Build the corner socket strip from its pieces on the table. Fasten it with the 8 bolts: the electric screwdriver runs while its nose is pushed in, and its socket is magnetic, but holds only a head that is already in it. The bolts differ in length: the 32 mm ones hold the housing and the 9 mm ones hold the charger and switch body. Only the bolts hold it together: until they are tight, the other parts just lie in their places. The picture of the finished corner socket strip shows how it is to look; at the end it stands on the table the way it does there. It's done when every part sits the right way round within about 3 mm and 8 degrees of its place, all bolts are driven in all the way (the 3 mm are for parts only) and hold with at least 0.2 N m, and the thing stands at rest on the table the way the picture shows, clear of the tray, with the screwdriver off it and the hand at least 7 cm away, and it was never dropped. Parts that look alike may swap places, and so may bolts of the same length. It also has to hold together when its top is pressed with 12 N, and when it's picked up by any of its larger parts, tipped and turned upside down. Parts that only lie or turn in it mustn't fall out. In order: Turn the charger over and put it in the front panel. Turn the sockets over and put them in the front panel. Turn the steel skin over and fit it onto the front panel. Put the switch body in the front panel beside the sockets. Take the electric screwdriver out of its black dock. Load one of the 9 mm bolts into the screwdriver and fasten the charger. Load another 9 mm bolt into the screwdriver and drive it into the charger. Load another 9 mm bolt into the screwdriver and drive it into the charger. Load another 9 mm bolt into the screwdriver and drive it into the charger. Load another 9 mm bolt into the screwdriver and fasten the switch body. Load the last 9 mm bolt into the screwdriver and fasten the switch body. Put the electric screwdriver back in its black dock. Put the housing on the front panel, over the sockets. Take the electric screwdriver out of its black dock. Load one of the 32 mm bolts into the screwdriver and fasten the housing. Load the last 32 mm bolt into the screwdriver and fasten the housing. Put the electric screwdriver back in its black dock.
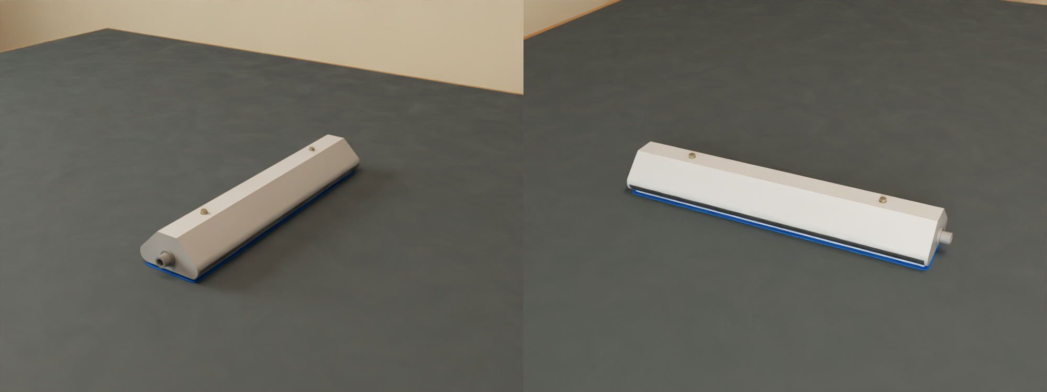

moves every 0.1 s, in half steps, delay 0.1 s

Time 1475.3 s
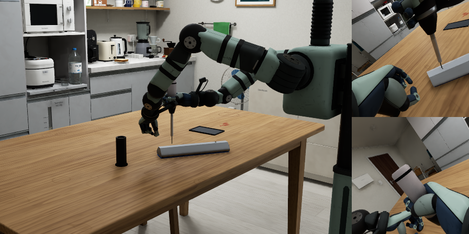C513 R491580677444502417417500556000t513543599i517545604m504534599r491538599e595546719 L480613665525595518558500418003t515472590i516449591m505463562r492466555e516516603

Rr499500500
Rr500499500
R504498500r500497499
R505498503r501496498
R507500504
R507500504
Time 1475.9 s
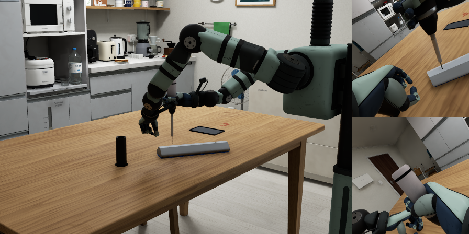C513 R491580678444502417417500556000t513543599i517545604m504534599r491538599e595546719 L480613665525595518558500418003t515472590i516449591m505463562r492466555e516516603

R505502503r500499500
R503502502
R503502499
R504502497r500498499
R505502498
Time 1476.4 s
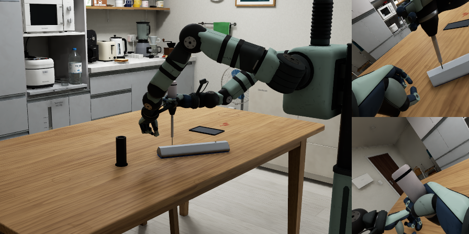C513 R491582678444502417417500556000t513543599i517545604m504534599r491539600e595547719 L480613665525595518558500418003t515472590i516449591m505463562r492466555e516516603

R504502500r500497499
R504502500
Rr500497499
R503498499r501496498
hold
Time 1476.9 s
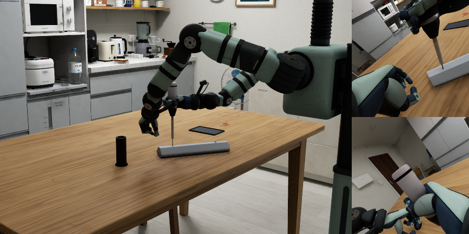C513 R491583678444502417417500556000t513543599i517545604m504534599r490539600e595548719 L480613665525595518558500418003t515472590i516449591m505463562r492466555e516516603

hold
Rr500499500
Rr499500500
hold
R504498500r500497499
Rr501495498
hold
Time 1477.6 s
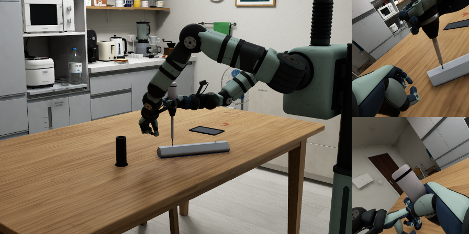C513 R491583678444502417417500556000t513543599i517545604m504534599r490539600e595548719 L480613665525595518558500418003t515472590i516449591m505463562r492466555e516516603

R504500500
Rr500498499
hold
hold
Rt505524485r501497499
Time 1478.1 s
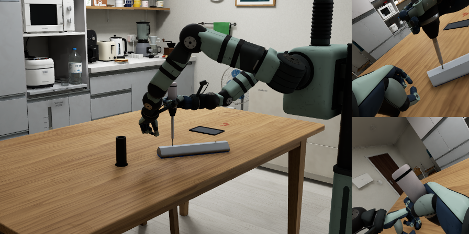C513 R491583678444502417417500556000t513543599i517545604m504534599r490538599e595548719 L480613665525595518558500418003t515472590i516449591m505463562r492466555e516516603

hold
hold
Rr500498499e489494487
Rr500499499
R503498499
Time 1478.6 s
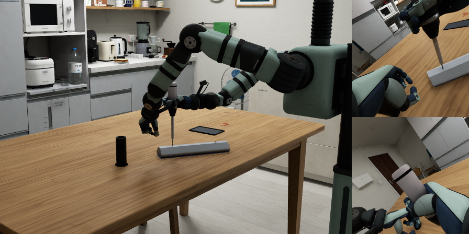C513 R491583678444503417417500556000t513543599i517545604m504534599r491538599e594547718 L480613665525595518558500418003t515472590i516449591m505463562r492466555e515516603

hold
hold
Rr500499500
hold
hold
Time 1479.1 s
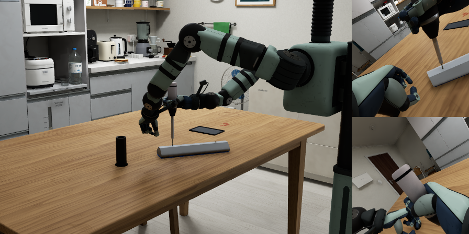C513 R491583678444503417417500556000t513543599i517545604m504534599r491539599e594547718 L480613665525595518558500418003t515472590i516449591m505463562r492466555e515516604

Rr500498499
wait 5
R503494499
R502492501
hold
R502492501
R503494499
R503496499
R503500499
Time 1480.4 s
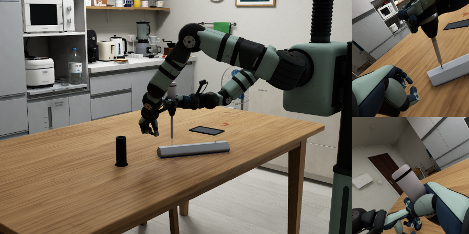C513 R491583678444502417417501556000t513543599i517545604m504534599r491539599e594547718 L480613665525595518558500418003t515472590i516449591m505463562r492466555e515516603

hold
R504500500
R504500500
hold
hold
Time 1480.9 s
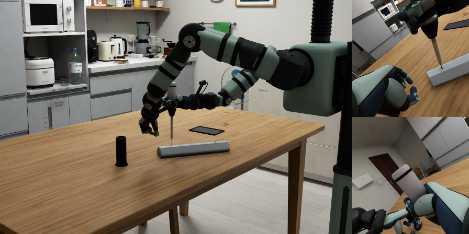C513 R491583678444502417417500556000t513543599i517545604m504534599r491539599e594547717 L480613665525595518558500418003t515472590i516449591m505463562r492466555e515516603

hold
hold
hold
hold
Re493500492
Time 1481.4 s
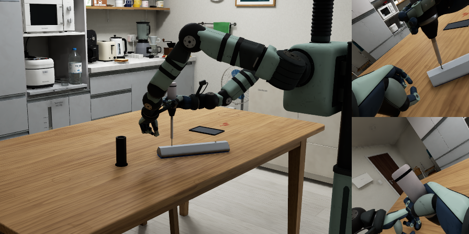C513 R491583678444503417417500556000t513543599i517545604m504534599r491539599e594547717 L480613665525595518558500418003t515472590i516449591m505463562r492466555e515516604

hold
hold
hold
hold
hold
hold
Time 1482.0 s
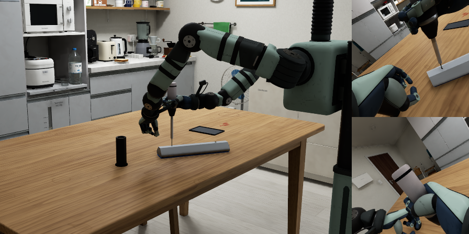C513 R491583678444503417417500556000t513543599i517545604m504534599r491539599e593546717 L480613665525595518558500418003t515472590i516449591m505463562r492466555e515516604

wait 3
Rt506524484
hold
hold
R504494500
R504492500
R504492500
hold
hold
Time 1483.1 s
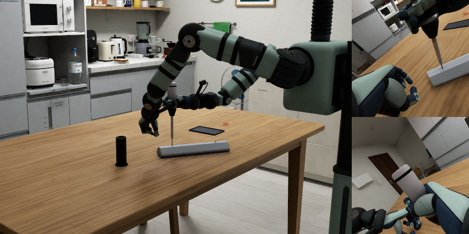C513 R491583678444503417417501556000t514543599i517545604m504534599r491539599e593546717 L480613666525595518558500418003t515472590i516449591m505463562r492466555e515516604

hold
R503496499
R503498499
R505500498
R504500500
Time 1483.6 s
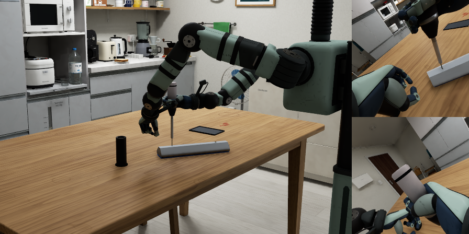C513 R491583678444502417417500556000t514543599i517545604m504534599r491539599e593546717 L480613665525595518558500418003t515472590i516449591m505463562r492466555e515516604

R504500500
hold
R503498499
hold
hold
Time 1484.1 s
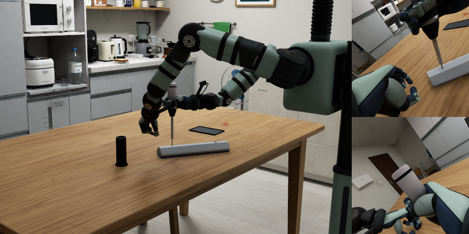C513 R491584678444502417417500556000t514543599i517545604m504534599r491539599e593547717 L480613665525595518558500418003t515472590i516449591m505463562r492466555e515516604

R504496500
Re495498493
hold
hold
hold
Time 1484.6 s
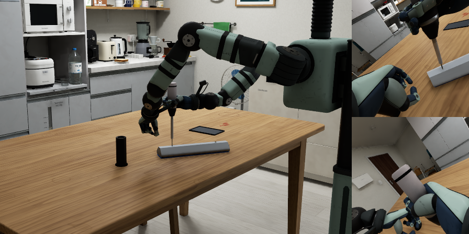C513 R491583678444502417417500556000t514543599i517545604m504534599r491539599e593546716 L480613665525595518558500418003t515472590i516449591m505463562r492466555e514515604

hold
hold
hold
hold
hold
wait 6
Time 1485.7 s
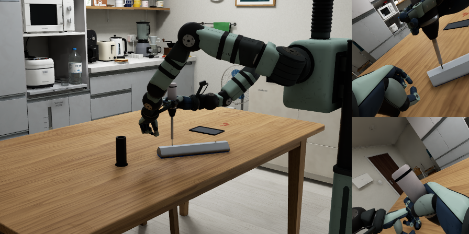C513 R491584678444502417417500556000t514543599i517545604m504534599r491539599e593546716 L480613665525595518558500418003t515472590i516449591m505463562r492466555e514515604

hold
hold
hold
hold
hold
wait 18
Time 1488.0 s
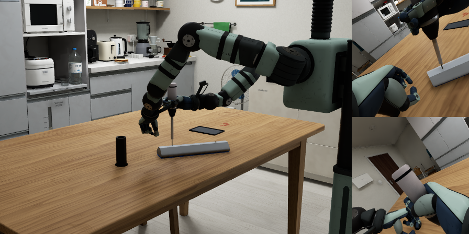C513 R491584678444502417417500556000t514543599i517545604m504534599r491539599e593546716 L480613665525595518558500418003t515472590i516449591m505463562r492466555e514515604

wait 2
R504498500
R504504500
R504508500
R503510499t506524485
R503508499
R504508500
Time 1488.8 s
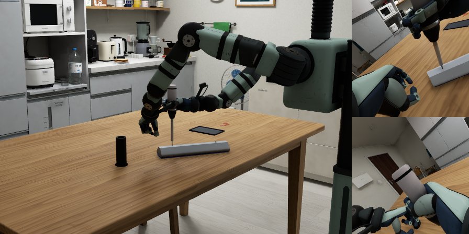C513 R491585678444502417417500556000t514543599i517545604m504534599r491539599e593548715 L480613665525595518558500418003t515472590i516449591m505463562r492466555e514515604

R504508500
R504508500
R503506499
hold
hold
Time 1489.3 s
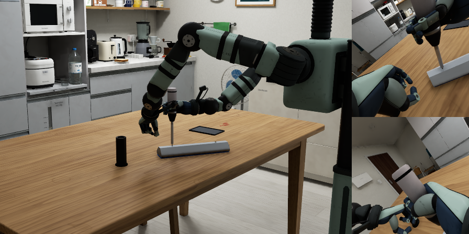C513 R491589678444502417417500556000t513543599i517545604m504534599r491539599e593551714 L480613665525595518558500418003t515472590i516449591m505463562r492466555e514515604

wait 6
R504498500
hold
hold
R504498500
hold
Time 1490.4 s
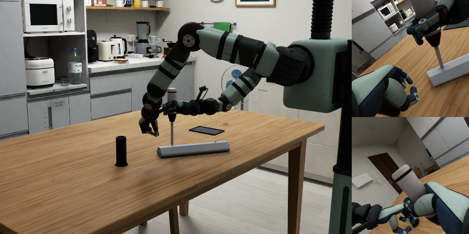C513 R491589678444502417417500556000t514543599i517545604m504534600r491539599e593551714 L480613665525595518558500418003t515472590i516449591m505463562r492466555e514515604

R503498499
hold
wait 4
R504498500
hold
R504500500
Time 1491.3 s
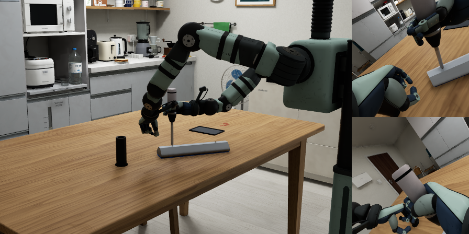C513 R491589678444502417417500556000t514543599i517545604m504534600r491539599e593551714 L480613665525595518558500418003t515472590i516449591m505463562r492466555e514515604

hold
R503500499
hold
hold
R504500500
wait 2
Re495504493
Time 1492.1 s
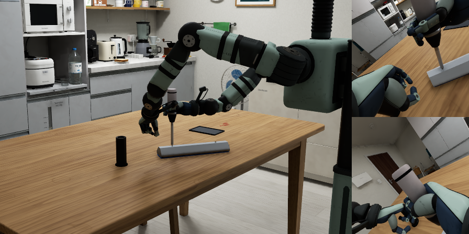C513 R491589678444503417417500556000t514543599i518545604m504534600r491539599e593551714 L480613665525595518558500418003t515472590i516449591m505463562r492466555e514515604

Rr500499500
hold
hold
Rr500498499
Rr500497499
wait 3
Rr500497498
